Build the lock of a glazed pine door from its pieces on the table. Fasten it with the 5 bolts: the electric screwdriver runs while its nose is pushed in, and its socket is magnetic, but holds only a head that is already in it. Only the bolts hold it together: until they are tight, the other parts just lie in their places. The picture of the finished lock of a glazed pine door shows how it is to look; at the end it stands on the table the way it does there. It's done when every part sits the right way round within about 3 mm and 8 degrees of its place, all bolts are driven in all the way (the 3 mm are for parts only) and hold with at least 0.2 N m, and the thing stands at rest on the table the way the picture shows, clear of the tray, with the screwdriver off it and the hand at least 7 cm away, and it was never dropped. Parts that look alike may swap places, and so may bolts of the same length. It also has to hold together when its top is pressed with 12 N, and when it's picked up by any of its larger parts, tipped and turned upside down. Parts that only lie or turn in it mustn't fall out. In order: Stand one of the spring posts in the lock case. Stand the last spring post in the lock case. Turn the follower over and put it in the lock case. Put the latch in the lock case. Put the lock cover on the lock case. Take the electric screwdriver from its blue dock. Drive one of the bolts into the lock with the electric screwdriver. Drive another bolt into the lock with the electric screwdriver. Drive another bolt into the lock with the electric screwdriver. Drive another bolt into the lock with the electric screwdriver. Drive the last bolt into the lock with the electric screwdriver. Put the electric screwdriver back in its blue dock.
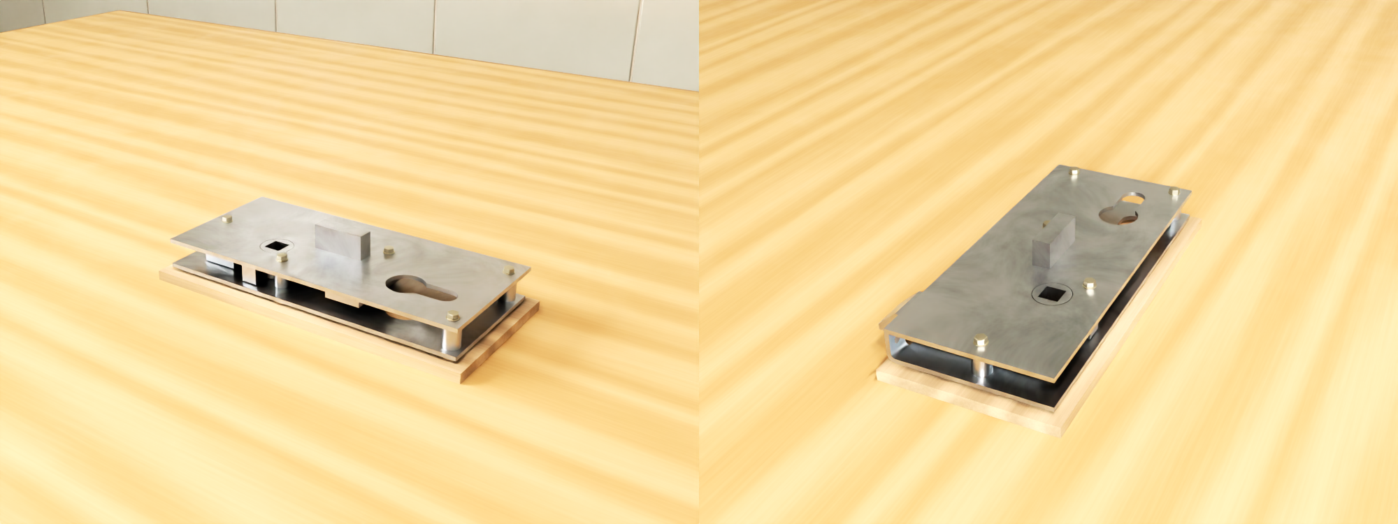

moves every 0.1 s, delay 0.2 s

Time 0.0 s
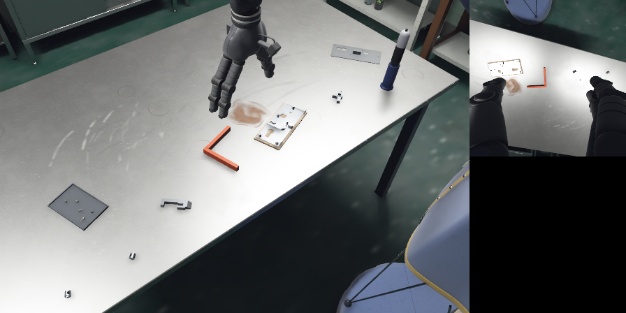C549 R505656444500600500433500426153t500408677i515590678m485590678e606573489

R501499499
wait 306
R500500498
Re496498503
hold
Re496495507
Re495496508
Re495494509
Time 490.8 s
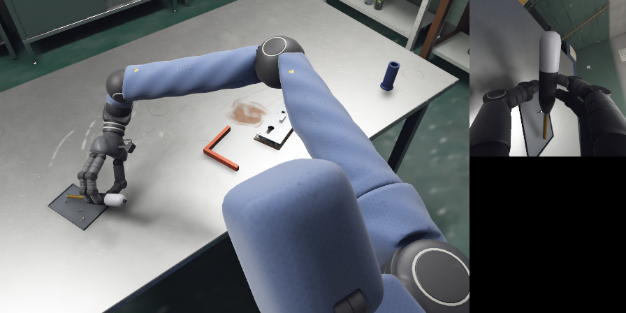C549 R408727416487549414448423464026t500475676i515523677m485523677e526641449

hold
R501497500
R507492504499502499500
R514486509498504498500
R521481515498506497500e528495508
R525476517497506497500
R529472520496508496500
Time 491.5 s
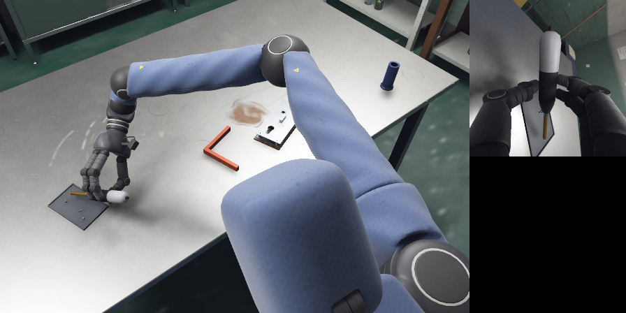C549 R411725418485548413446423467026t500475676i515523677m485523677e530641451

R531470521496509496500
R532469523496509496500
R531469522496508496500
R531469522495508495500
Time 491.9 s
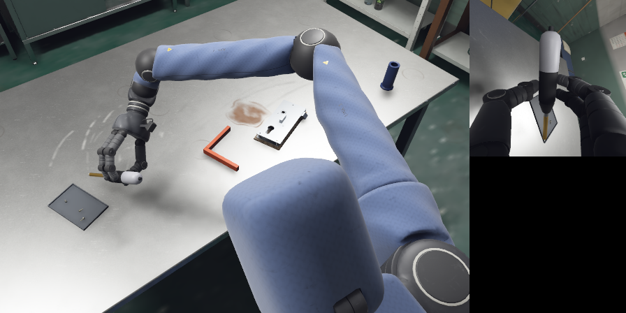C549 R421716425479545413439425476026t500475676i515523677m485523677e549640455

R532469522495508495500
R534472522495509496500
R536475524495509496500
R537483526494509495500e539501498
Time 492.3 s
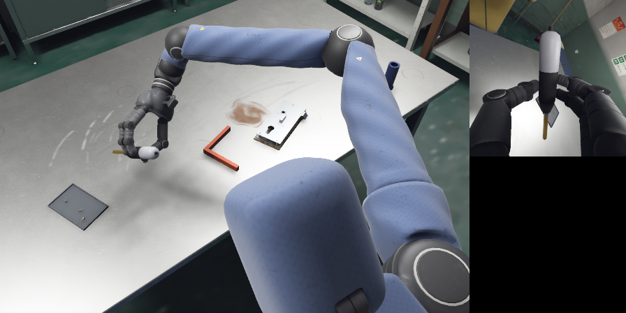C549 R436701437469541414431428490026t500475676i515523677m485523677e568639457

R538489526493509495500
R539493527492510495500
R539493528492510495500
R540495527492509495500e531504495
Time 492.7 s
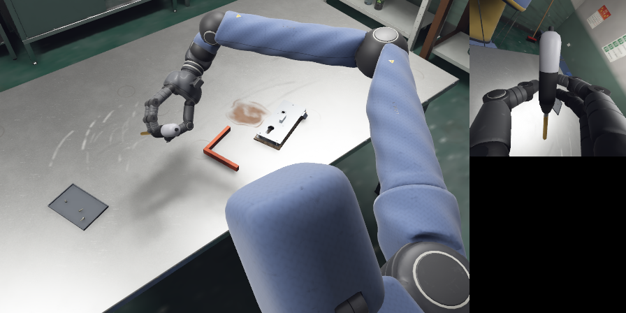C549 R452694449459537416426433506026t500475676i515523677m485523677e587641456

R539495527492509495500
R539496527493510495500
R539497527493510495500
R540498527492509496500
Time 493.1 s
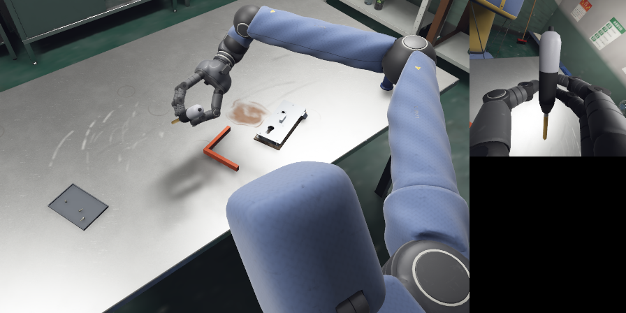C549 R469692462449531419424440525026t500475676i515523677m485523677e604645454

R539499526491508496500
R539500527490508496500e515495495
R539500527490508496500
R540500527491508496500
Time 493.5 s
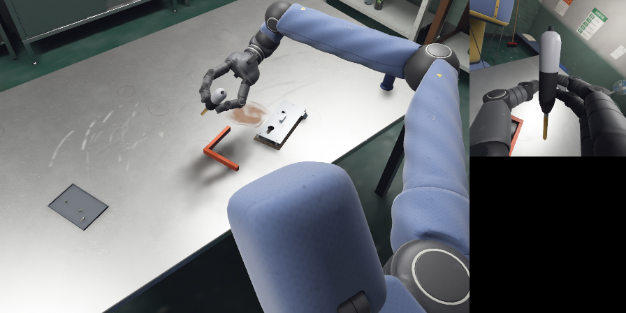C549 R487692475440525424425449543026t500475676i515523677m485523677e616648451

R539501525491508496500
R539500526491509496500
R538500526491508496500
R538500526490507497500
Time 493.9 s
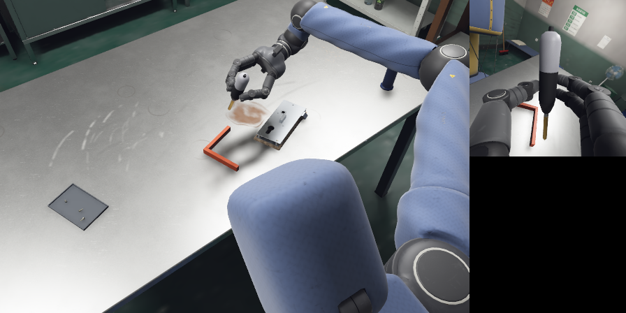C549 R502692486433519429428460557026t500475676i515523677m485523677e624647448

R537501525490507497500
R538503525490507497500
R540503526489507498500
R538502526489507498500e502504499
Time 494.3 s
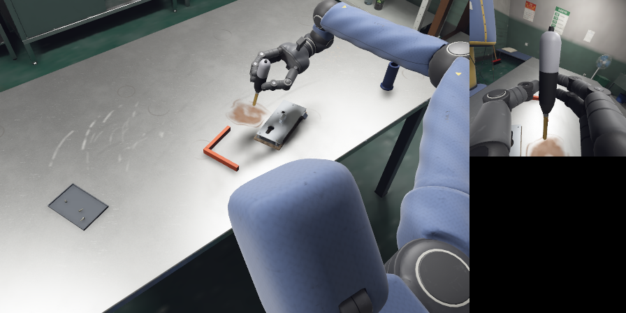C549 R521693500424512436435474572026t500475676i515523677m485523677e627643447

R535502526490507497500e507511497
R532501523491506498500e509515497
R530500520492506498500e508517497
R526501516493505498500e506517498
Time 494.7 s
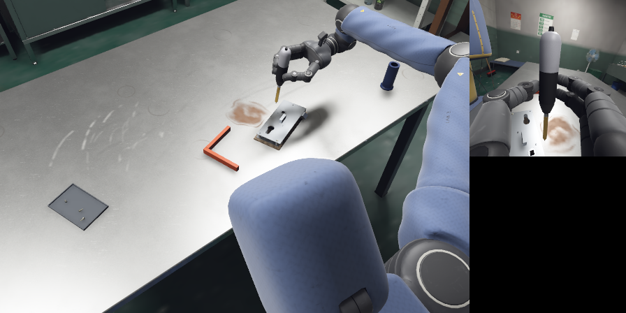C549 R538695513418505443443489581025t500476676i515523677m485523677e630644445

R520502513494504499500
R512505508496503500500
R504509502
R500505499500501500500
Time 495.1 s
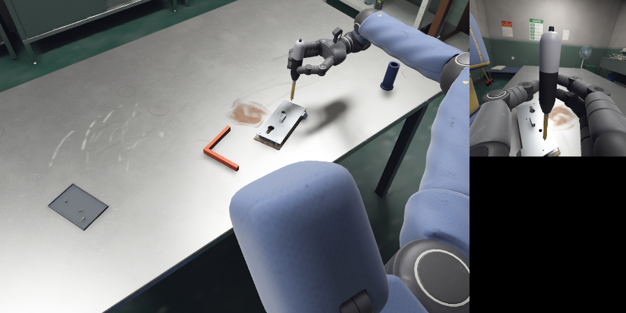C549 R548696520415501448448499585025t500476676i515523677m485523677e634649444

hold
hold
hold
hold
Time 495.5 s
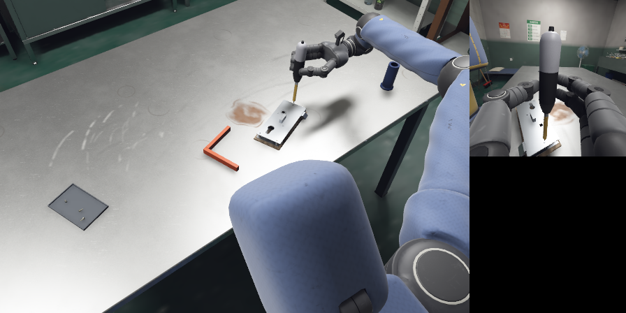C549 R551700522414500450450501586025t500476676i515523677m485523677e634651444

hold
hold
hold
hold
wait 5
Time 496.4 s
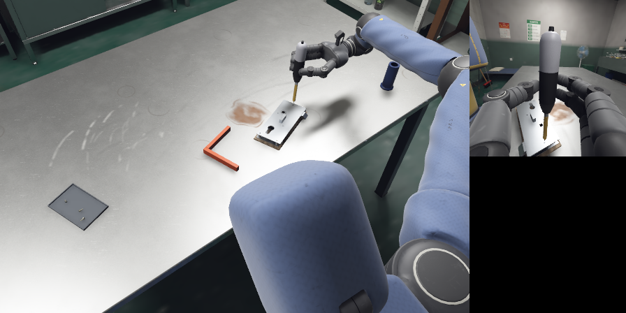C549 R550700522414500450450501586025t500476676i515523677m485523677e634651444

hold
hold
hold
hold
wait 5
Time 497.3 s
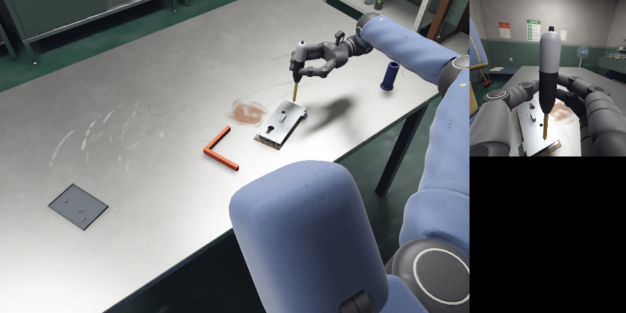C549 R550700522414500450450501586025t500476676i515523677m485523677e634651444

hold
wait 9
R499499499
R499501499e496508502
R498503498
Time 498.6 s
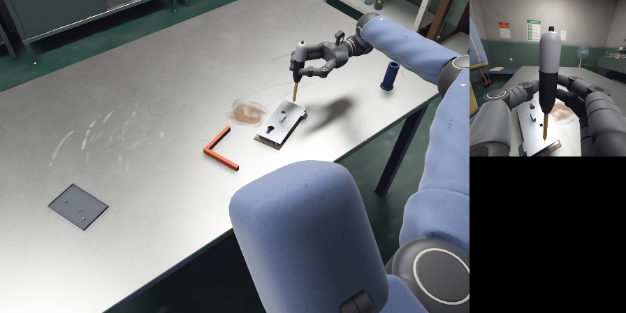C549 R550700522414500450450501586025t500476676i515523677m485523677e634651444

R499503498e498510501
R499500498
R500500498
R499500498
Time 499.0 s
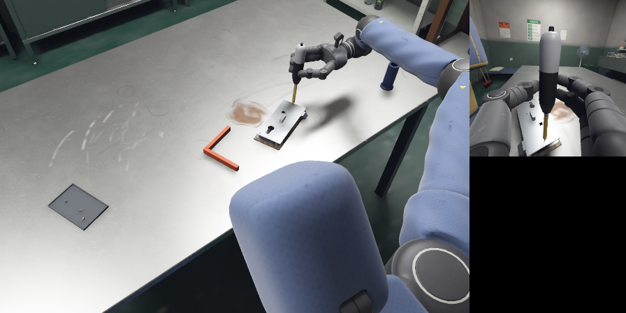C549 R550702522414500449449501586025t500476676i515523677m485523677e635653443

R499501498
hold
R500499499
R500500499
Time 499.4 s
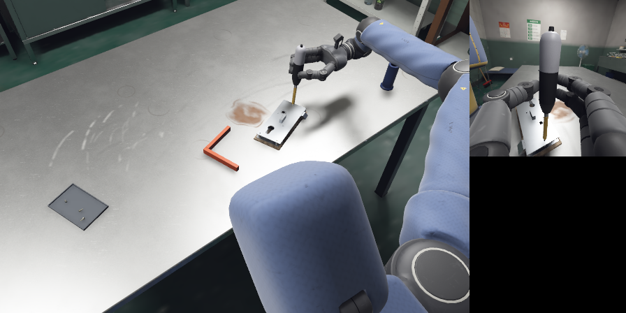C549 R550703522414500450450501586025t500476676i515523677m485523677e635654443

R499500498
R499500498
R500497498
hold
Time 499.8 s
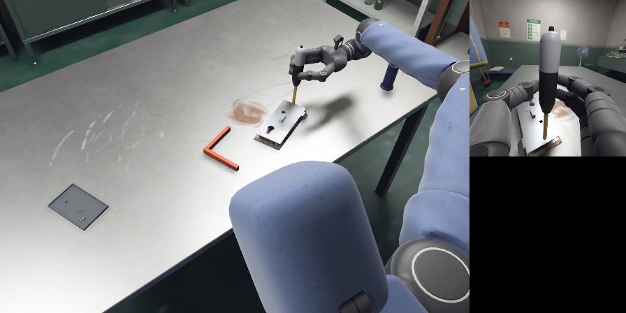C549 R550704522414500450450501586025t500476676i515523677m485523677e635654443

hold
hold
hold
hold
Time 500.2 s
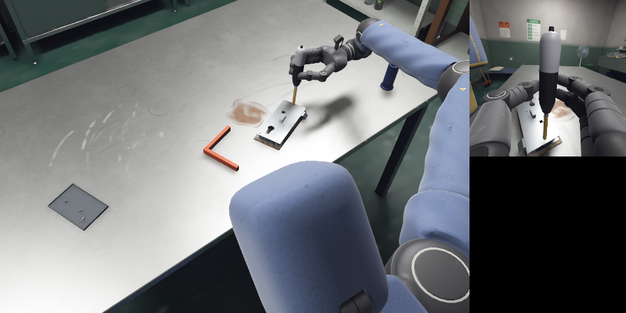C549 R550704522414500450450501586025t500476676i515523677m485523677e635654443

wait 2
R499498499
R499500499
R498501498
R498502497m500479493
hold
R500501497
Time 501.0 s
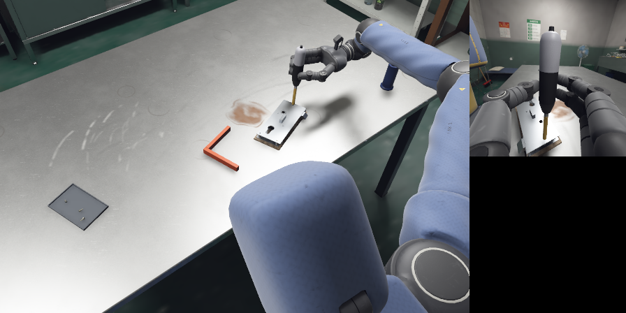C549 R550704522414500450450501586025t500476676i515523677m485523677e634654443

R501501498
R502501499
R501500500
R500500500
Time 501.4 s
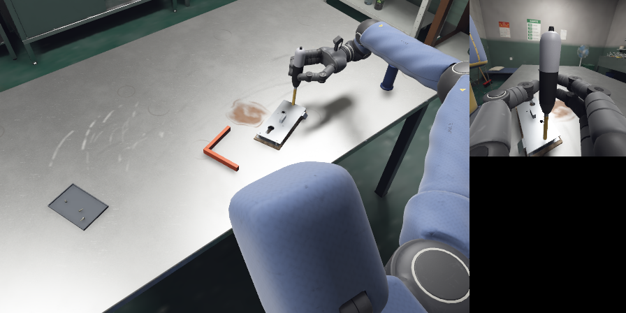C549 R550704522414500450450501586025t500476676i515523677m485524677e635655443

R498500500
R497501499
hold
R500500497
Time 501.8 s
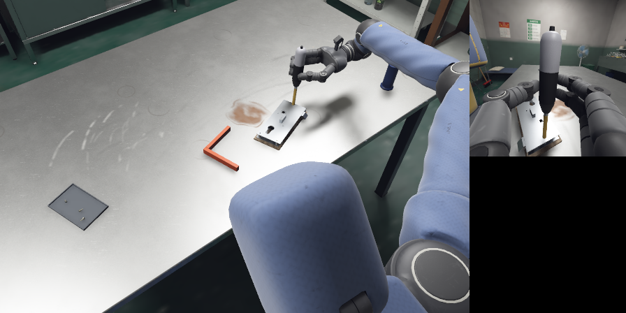C549 R550704522414500450450501586025t500476676i515523677m485523677e634655444

R501500497
hold
Rm500479492
hold
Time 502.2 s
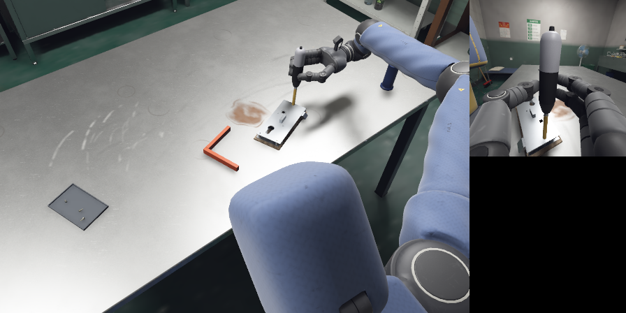C549 R550705522414500450450501586025t500476676i515523677m485523677e634655444

hold
hold
hold
hold
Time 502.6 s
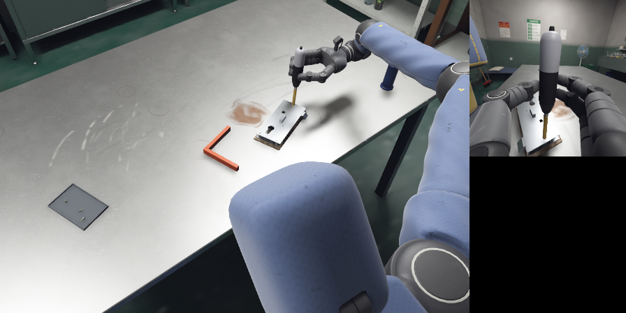C549 R550705522414500450450501586025t500476676i515523677m485523677e634655444

R499501498
hold
hold
hold
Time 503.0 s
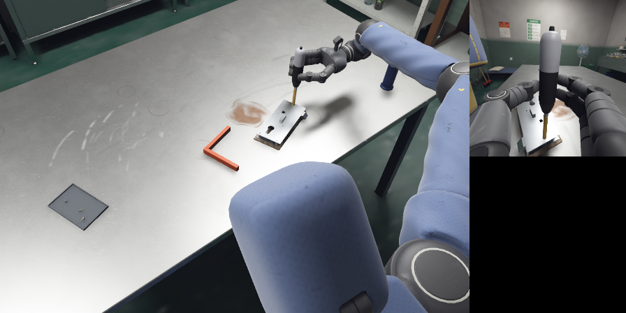C549 R550705522414500450450501586025t500476676i515523677m485523677e634655444

hold
hold
R500501499
hold
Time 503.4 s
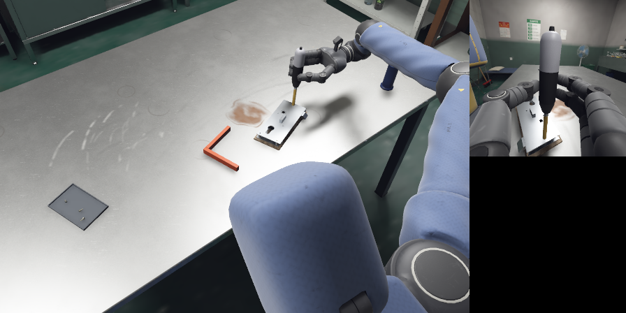C549 R550705522414500450450501586025t500476676i515523677m485523677e634655444

hold
hold
hold
hold
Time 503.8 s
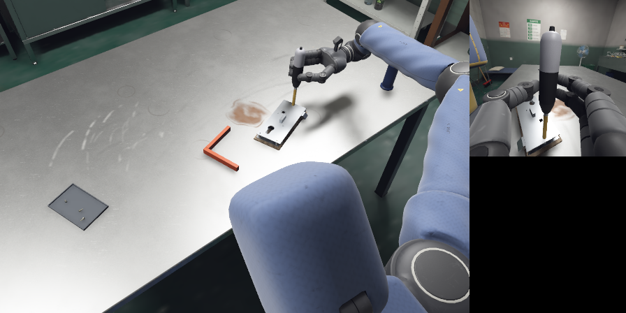C549 R550705522414500450450501586025t500476676i515523677m485523677e634655444

hold
hold
Rm500478492
Rt500526489i500474489m500476490
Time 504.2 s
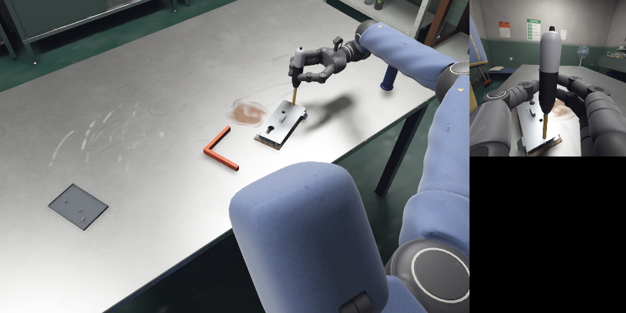C549 R550705522414500450450501586025t500476676i515523677m485523677e634655444

Ri500475490m500477491
R500501498i500476490
hold
hold
